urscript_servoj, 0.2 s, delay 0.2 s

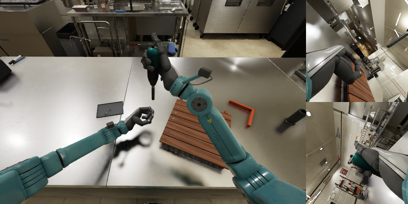R joints 32 11 -31 113 -117 22 -104, 487 50 409, -8 91 40, 99 10 -2, 0, tips 66 96 78, 20 29 80, 5 25 66. L joints 39 25 -66 68 4 39 132, 489 -8 119, -20 -96 18, -98 21 0, 0, tips 18 -40 105, 19 -53 107, 7 -45 63. Torso joints 298. Base. Head 0 48. Camera 151 0 591, 67 0 -74, 0 -100 0
servoj([0.5622, 0.1988, -0.5460, 1.9802, -2.0385, 0.3830, -1.8144]) # right
rq_move(255) # right
set_thumb([0.066, 0.096, 0.078]) # right
set_index([0.020, 0.029, 0.080]) # right
set_middle([0.005, 0.025, 0.066]) # right
servoj([0.6838, 0.4391, -1.1451, 1.1815, 0.0696, 0.6821, 2.3034]) # left
rq_move(255) # left
set_thumb([0.018, -0.040, 0.105]) # left
set_index([0.019, -0.053, 0.107]) # left
set_middle([0.007, -0.045, 0.063]) # left
set_torso([0.298])
set_base([0.000, 0.000, 0.0000])
set_head([-0.0010, 0.8386])

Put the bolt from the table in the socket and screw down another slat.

servoj([0.5642, 0.1878, -0.5450, 1.9793, -2.0585, 0.3964, -1.8062]) # right
set_thumb([0.065, 0.096, 0.080]) # right
set_index([0.021, 0.029, 0.069]) # right
set_middle([0.005, 0.029, 0.060]) # right
servoj([0.6823, 0.4425, -1.1436, 1.1804, 0.0709, 0.6889, 2.3041]) # left
set_thumb([0.019, -0.046, 0.102]) # left
set_index([0.020, -0.047, 0.104]) # left
set_base([0.000, 0.026, -0.0031])
